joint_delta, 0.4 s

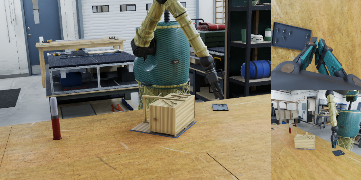R joints 135 -4 33 118 -82 -12 -137, 624 116 108, 23 26 -94, 86 -51 7, 6. Torso joints 604. Base. Camera 2423 -896 626, -94 25 -22, 26 96 -5

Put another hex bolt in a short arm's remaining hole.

R496543498517332499639494 B500500500
